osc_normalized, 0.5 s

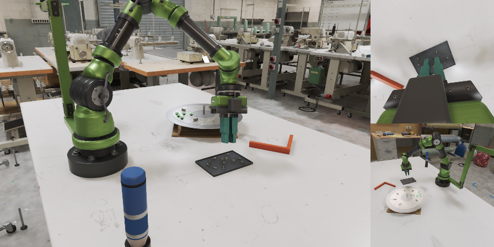R 322 -209 85, -17 -28 -94, -96 26 10, 13. Camera -172 -743 401, 51 79 -35, 84 -54 1

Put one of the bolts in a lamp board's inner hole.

[-0.086, -0.052, -0.126, -0.505, 0.136, -0.186, 0.73]
